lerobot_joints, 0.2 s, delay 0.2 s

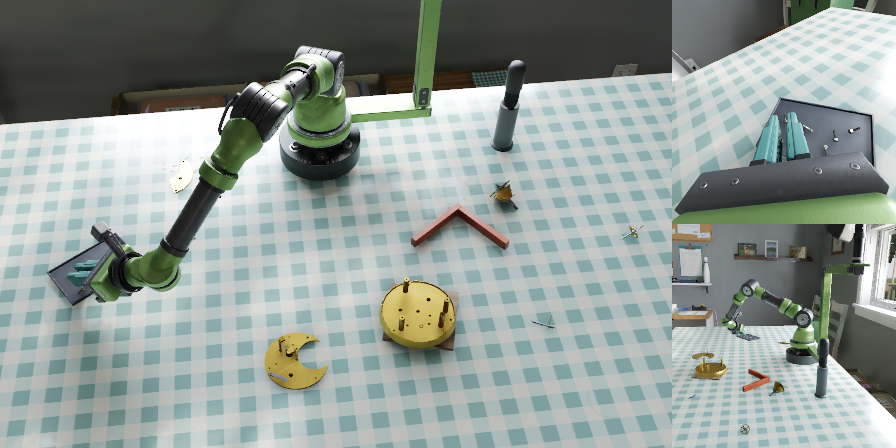R joints 22 60 -24 84 -72 58 -67, 297 -467 792, -42 -76 -50, -87 49 0, 12. Camera 1229 -98 1974, -64 7 -76, 11 99 0
{"j1.pos": 22.0, "j2.pos": 59.7, "j3.pos": -23.9, "j4.pos": 83.6, "j5.pos": -71.7, "j6.pos": 57.6, "j7.pos": -67.5, "grip.pos": 13}

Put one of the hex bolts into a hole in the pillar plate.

{"j1.pos": 23.1, "j2.pos": 60.7, "j3.pos": -24.2, "j4.pos": 83.4, "j5.pos": -72.2, "j6.pos": 55.7, "j7.pos": -66.5, "grip.pos": 13}
